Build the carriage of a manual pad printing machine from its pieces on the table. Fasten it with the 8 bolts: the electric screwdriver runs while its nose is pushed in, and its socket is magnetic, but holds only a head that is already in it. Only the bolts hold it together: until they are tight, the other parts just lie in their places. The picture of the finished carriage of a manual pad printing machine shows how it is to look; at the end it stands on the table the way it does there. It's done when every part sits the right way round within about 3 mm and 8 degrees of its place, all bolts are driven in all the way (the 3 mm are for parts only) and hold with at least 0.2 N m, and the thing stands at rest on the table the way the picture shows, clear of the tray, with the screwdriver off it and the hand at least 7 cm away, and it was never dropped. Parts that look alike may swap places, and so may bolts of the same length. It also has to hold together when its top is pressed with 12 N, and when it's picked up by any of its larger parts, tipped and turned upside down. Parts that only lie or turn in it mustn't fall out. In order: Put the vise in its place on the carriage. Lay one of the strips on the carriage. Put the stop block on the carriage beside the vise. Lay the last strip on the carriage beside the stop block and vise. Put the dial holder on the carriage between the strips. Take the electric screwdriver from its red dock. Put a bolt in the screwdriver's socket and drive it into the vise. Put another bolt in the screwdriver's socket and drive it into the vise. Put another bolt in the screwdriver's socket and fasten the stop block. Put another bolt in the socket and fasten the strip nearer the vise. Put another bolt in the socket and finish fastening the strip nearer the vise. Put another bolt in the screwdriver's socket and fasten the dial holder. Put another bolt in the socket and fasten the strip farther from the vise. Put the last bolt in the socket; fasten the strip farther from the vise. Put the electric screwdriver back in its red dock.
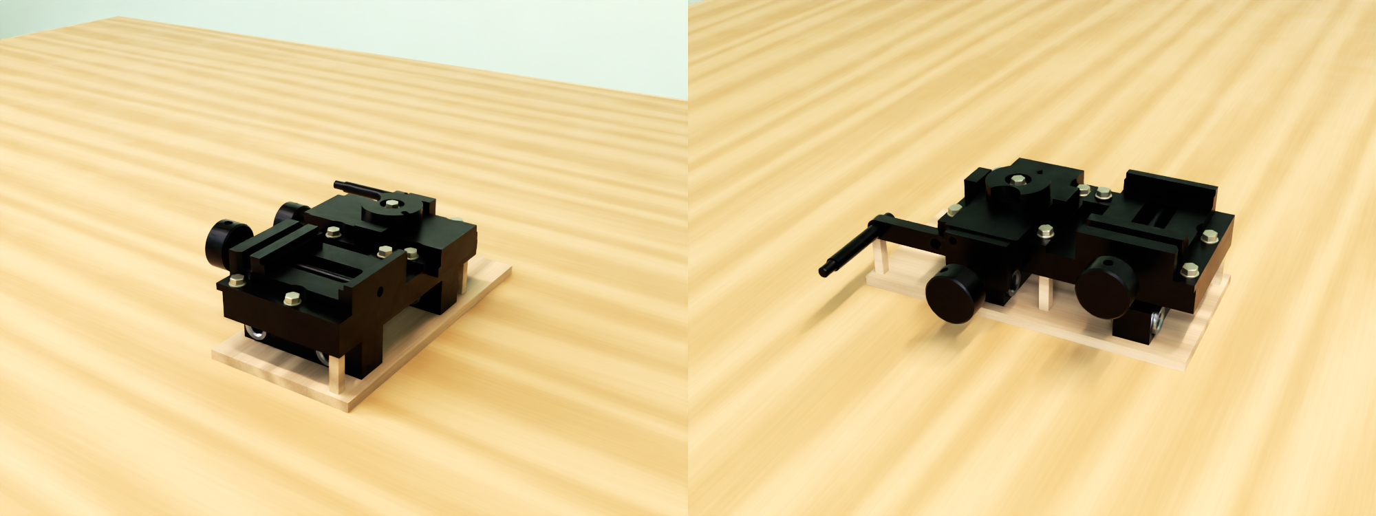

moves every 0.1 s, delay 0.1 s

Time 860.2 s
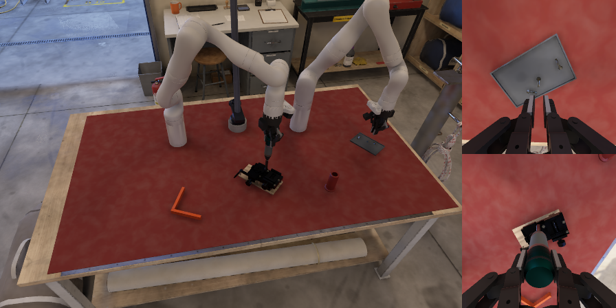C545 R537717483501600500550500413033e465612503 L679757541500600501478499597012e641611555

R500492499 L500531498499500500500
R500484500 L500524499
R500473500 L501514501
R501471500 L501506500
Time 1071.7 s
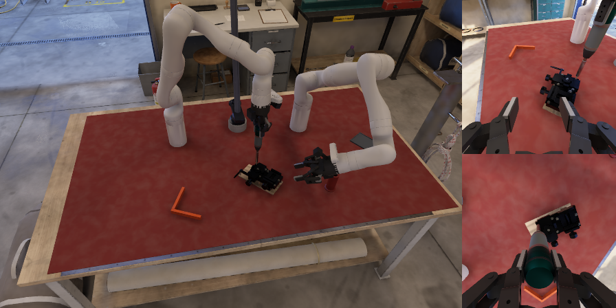C545 R527711491502600499550499413033e454605511 L562727449413547516518499598059e626639496

R500502500
hold
hold
hold
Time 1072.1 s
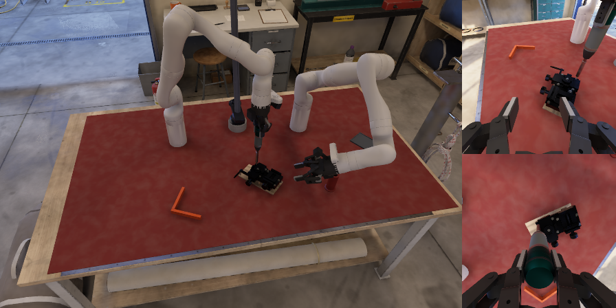C545 R527712491501600499550499413033e454605511 L562727449413547516518499598059e626639496

hold
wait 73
R500499500
R499498500
R499497501
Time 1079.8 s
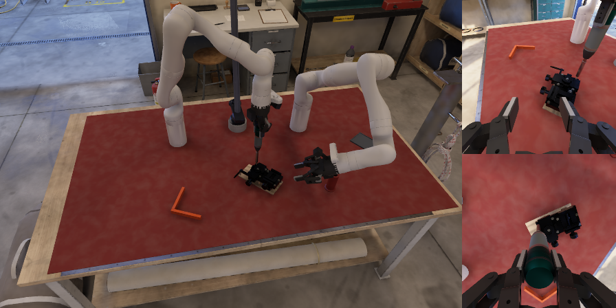C545 R526712491501600499550499413033e454605511 L562727449413547516518499598059e626639496

hold
R500498500
R500500500
R500501500
